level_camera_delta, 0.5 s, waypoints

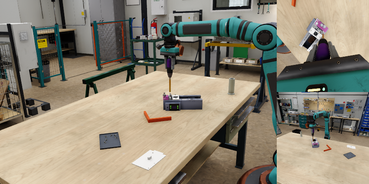R 176 351 1593, -1 100 -1, -74 0 67, 35. Base. Camera 1361, -1 30 95, 100 5 0

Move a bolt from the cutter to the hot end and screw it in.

R500512499500500500465 B500500500
